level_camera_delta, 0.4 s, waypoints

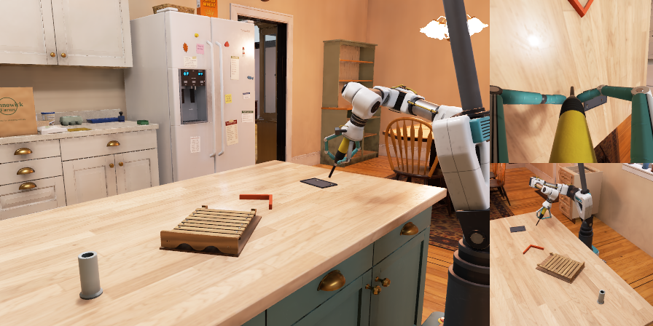R 357 316 1472, -27 88 39, 6 -39 92, 20, tips 0 -16 166, 16 8 166, -14 7 166. Base. Camera 446, 0 20 98, 100 1 0

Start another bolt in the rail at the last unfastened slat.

R499463526479543509485t500515491i472487478m531491477 B500500500
